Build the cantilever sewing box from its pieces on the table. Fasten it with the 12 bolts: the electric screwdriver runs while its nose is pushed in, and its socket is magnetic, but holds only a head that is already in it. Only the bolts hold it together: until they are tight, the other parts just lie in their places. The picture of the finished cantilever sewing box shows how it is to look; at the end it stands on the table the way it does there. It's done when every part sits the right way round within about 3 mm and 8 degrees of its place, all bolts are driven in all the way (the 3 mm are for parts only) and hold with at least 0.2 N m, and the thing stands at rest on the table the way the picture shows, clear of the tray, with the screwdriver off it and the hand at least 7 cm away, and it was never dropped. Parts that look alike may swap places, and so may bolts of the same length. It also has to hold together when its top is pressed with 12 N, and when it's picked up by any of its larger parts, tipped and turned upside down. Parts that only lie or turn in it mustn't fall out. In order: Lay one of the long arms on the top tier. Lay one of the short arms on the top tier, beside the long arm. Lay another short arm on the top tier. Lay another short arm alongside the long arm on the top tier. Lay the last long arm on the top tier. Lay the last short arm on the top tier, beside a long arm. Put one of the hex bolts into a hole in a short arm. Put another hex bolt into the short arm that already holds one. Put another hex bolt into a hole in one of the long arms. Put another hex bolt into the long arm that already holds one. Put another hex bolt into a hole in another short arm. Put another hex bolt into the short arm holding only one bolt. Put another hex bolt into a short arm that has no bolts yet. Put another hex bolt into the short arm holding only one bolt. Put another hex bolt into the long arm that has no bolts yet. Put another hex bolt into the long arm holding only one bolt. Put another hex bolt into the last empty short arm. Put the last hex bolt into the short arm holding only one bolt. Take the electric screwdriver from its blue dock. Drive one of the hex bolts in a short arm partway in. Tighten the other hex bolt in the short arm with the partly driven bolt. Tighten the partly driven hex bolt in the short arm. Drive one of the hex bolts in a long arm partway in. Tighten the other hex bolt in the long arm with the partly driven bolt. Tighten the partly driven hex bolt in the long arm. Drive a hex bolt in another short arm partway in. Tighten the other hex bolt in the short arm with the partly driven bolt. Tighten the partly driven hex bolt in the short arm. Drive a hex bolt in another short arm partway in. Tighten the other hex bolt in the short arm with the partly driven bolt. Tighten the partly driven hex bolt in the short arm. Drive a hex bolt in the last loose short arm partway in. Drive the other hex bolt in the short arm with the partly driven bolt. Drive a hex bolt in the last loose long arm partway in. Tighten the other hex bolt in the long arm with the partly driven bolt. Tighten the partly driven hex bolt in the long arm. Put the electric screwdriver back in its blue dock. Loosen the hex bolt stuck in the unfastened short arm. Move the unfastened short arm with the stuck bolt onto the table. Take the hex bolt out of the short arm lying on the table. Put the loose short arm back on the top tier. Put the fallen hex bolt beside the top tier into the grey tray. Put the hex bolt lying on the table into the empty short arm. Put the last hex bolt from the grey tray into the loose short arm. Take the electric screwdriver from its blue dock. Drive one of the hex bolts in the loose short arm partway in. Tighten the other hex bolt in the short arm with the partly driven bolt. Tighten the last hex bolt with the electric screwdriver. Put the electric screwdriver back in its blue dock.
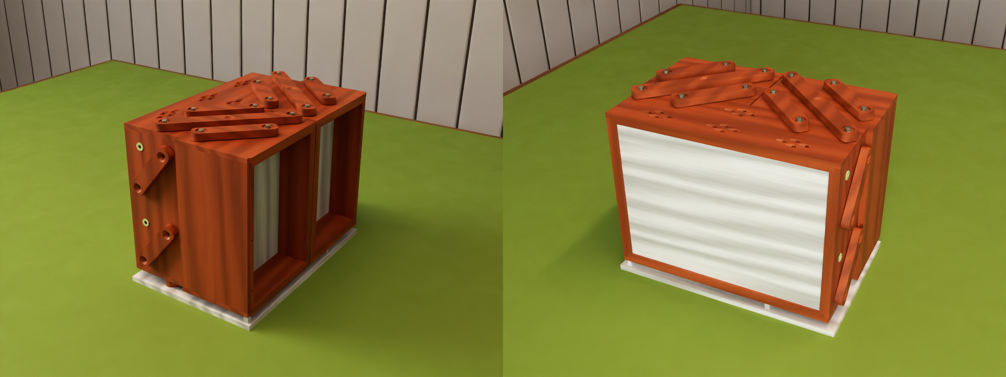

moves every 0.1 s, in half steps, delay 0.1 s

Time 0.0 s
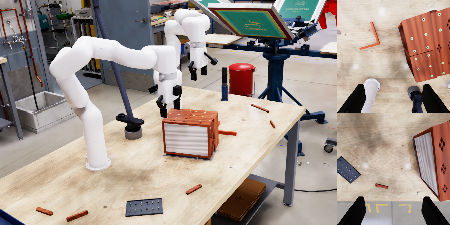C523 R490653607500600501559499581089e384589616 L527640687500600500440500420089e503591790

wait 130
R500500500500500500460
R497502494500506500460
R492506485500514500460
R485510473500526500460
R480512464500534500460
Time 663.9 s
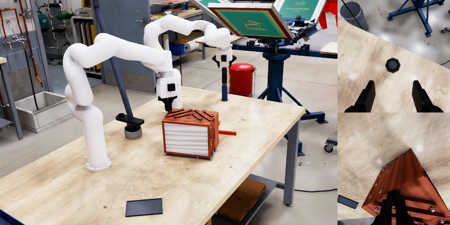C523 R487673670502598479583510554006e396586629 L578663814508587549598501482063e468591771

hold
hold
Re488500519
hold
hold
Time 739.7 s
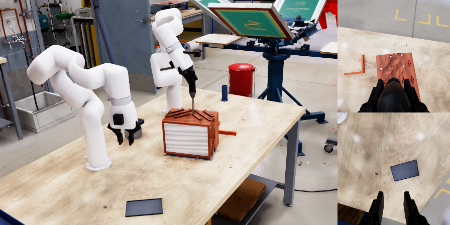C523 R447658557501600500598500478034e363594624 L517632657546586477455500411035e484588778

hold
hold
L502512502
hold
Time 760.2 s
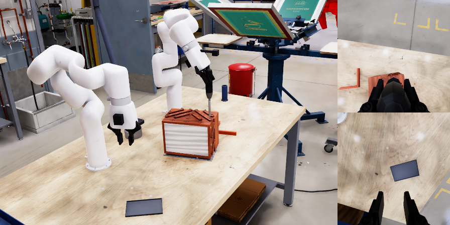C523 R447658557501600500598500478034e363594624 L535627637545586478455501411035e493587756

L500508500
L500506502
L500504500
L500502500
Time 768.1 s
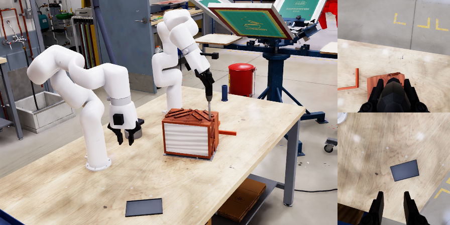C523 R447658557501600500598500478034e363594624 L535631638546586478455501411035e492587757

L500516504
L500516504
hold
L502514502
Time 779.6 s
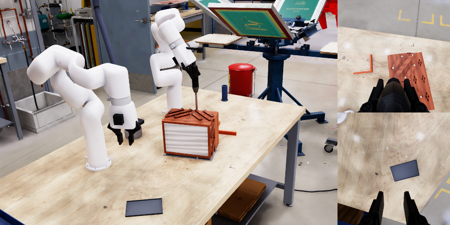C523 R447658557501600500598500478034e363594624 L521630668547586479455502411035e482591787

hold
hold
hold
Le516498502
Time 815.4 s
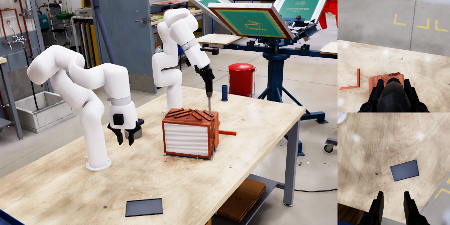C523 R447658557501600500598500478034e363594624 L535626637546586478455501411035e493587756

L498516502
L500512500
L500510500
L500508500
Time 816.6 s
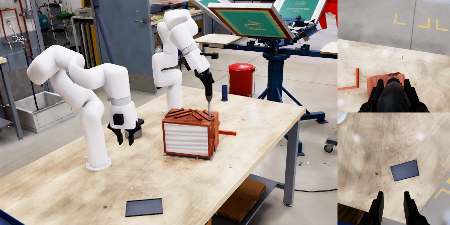C523 R447658557501600500598500478034e363594624 L535631637546586478455501411035e493587757

L500504500
hold
hold
hold
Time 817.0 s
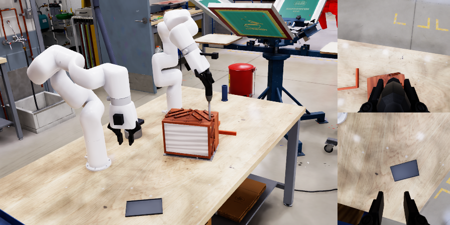C523 R447658557501600500598500478034e363594624 L535631637546586478455501411035e493587757

L500504500
hold
hold
hold
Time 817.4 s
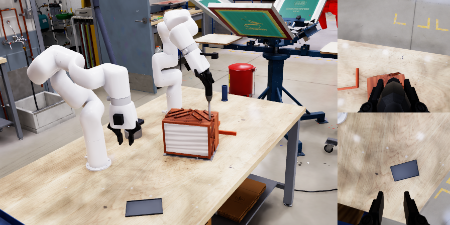C523 R447658557501600500598500478034e363594624 L535631637546586478455501411035e493587757

hold
hold
hold
hold
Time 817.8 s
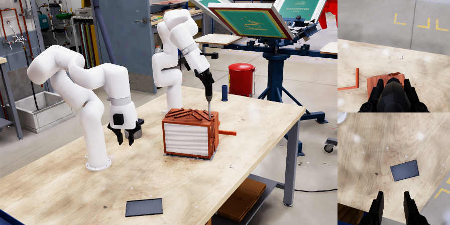C523 R447658557501600500598500478034e363594624 L535631637546586478455501411035e493587757

hold
hold
L500502500
hold
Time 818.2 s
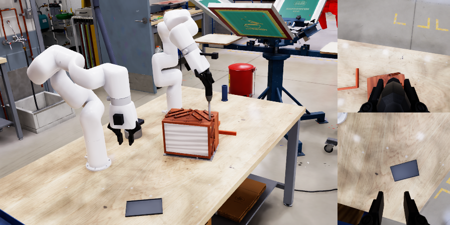C523 R447658557501600500598500478034e363594624 L535631637546586478455501411035e493587757

hold
hold
hold
hold
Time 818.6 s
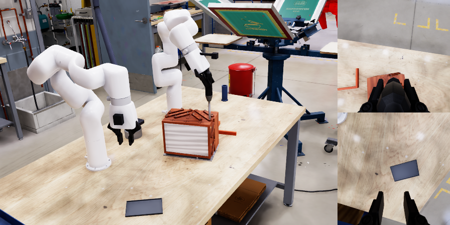C523 R447658557501600500598500478034e363594624 L535631637546586478455501411035e493587757

hold
hold
hold
hold
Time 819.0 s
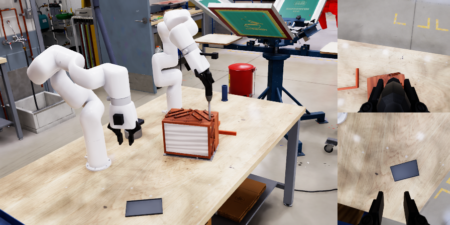C523 R447658557501600500598500478034e363594624 L535631637546586478455501411035e493587757

hold
hold
hold
hold
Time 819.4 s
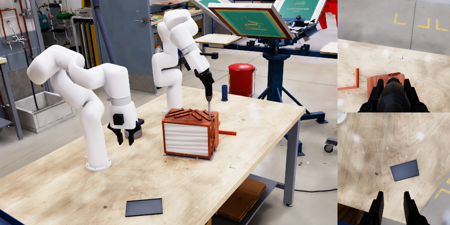C523 R447658557501600500598500478034e363594624 L535631637546586478455501411035e493587757

hold
L500500500
hold
hold
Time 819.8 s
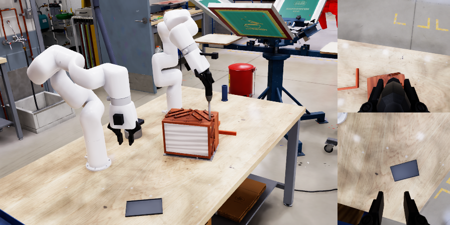C523 R447658557501600500598500478034e363594624 L535631637546586478455501411035e493587757

hold
hold
hold
hold
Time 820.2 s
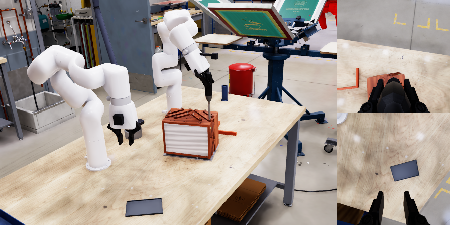C523 R447658557501600500598500478034e363594624 L535631637546586478455501411035e493587757

hold
hold
hold
L498498500
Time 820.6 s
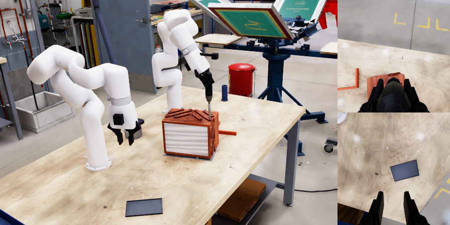C523 R447658557501600500598500478034e363594624 L535631637546586478455501411035e493587757

L498502502
L498506504
L500510504500500502500
L500514504
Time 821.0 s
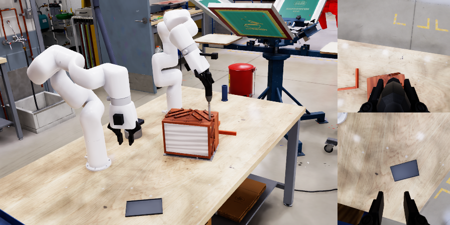C523 R447658557501600500598500478034e363594624 L535631638546586477454501411035e493587758

L500516504
hold
hold
L500514502
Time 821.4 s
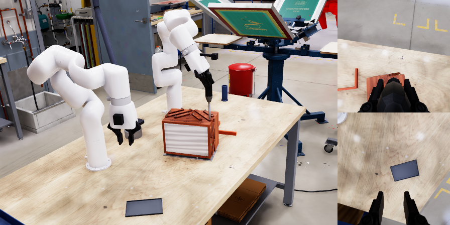C523 R447658557501600500598500478034e363594624 L535632638546586476455500411035e492587759

hold
hold
hold
hold
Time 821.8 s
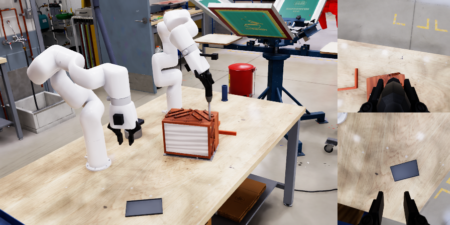C523 R447658557501600500598500478034e363594624 L535632638546586476455500411035e492587759

L500514500
hold
hold
hold
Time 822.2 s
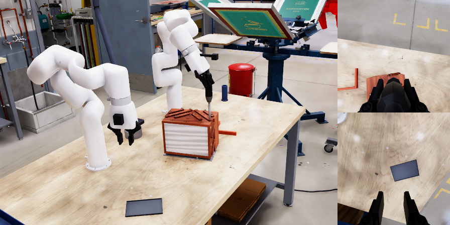C523 R447658557501600500598500478034e363594624 L535632638546586477455500411035e493587758

hold
hold
hold
hold
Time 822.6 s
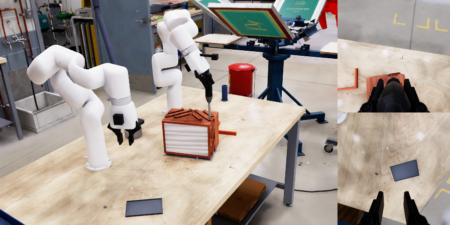C523 R447658557501600500598500478034e363594624 L535632638546586477455500411035e493587758

hold
hold
hold
L498512502
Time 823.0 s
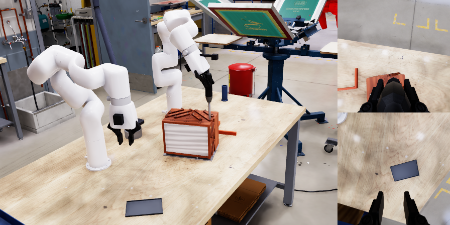C523 R447658557501600500598500478034e363594624 L535632638546586477455500411035e492587758

hold
hold
hold
L500510500
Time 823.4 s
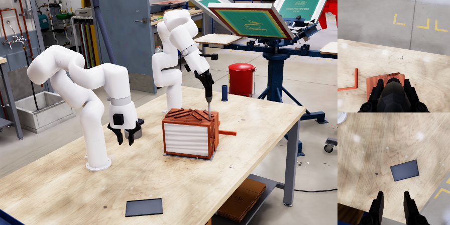C523 R447658557501600500598500478034e363594624 L535632638546586477455500411035e492587758

L500504500
L500498498
L500494498
L500494498
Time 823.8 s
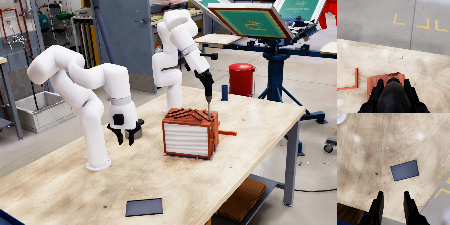C523 R447658557501600500598500478034e363594624 L535631638546586477455501411035e493587758

hold
hold
hold
hold
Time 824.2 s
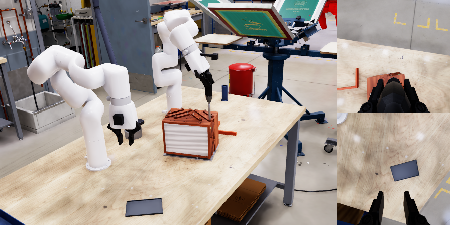C523 R447658557500600500598500478034e363594624 L535631638545586478455501411035e493587757

hold
hold
hold
hold
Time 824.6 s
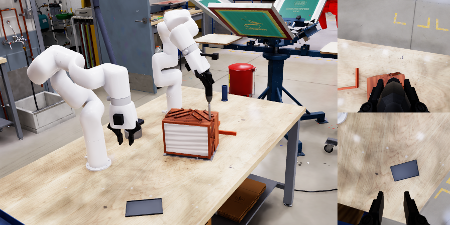C523 R447658557501600500598500478034e363594624 L535631638545586478455501411035e493587757

hold
hold
hold
hold
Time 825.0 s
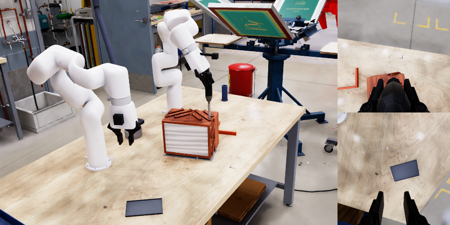C523 R447658557501600500598500478034e363594624 L535631638545586478455501411035e493587757

hold
hold
hold
hold
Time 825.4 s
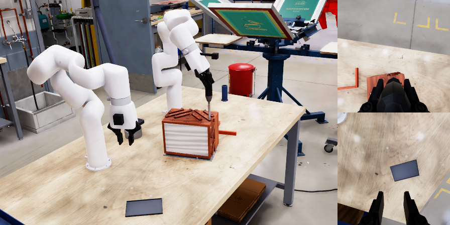C523 R447658557501600500598500478034e363594624 L535631638545586478455501411035e493587757

hold
hold
hold
hold
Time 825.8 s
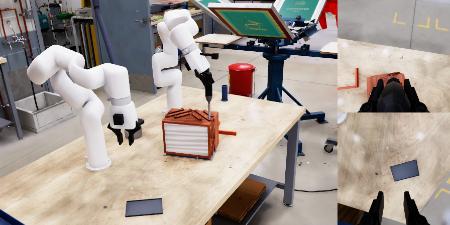C523 R447658557501600500598500478034e363594624 L535631638545586478455501411035e493587757

hold
hold
hold
hold
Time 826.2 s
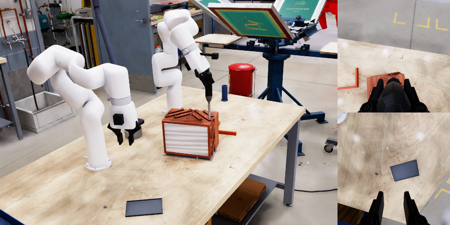C523 R447658557501600500598500478034e363594624 L535631638545586478455501411035e493587757

hold
hold
hold
hold
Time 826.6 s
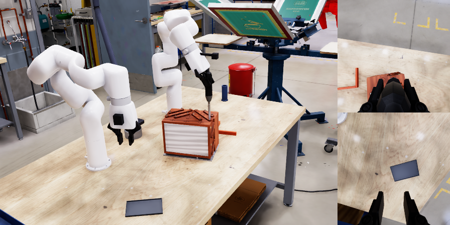C523 R447658557501600500598500478034e363594624 L535631638545586478455501411035e493587757

hold
hold
hold
hold
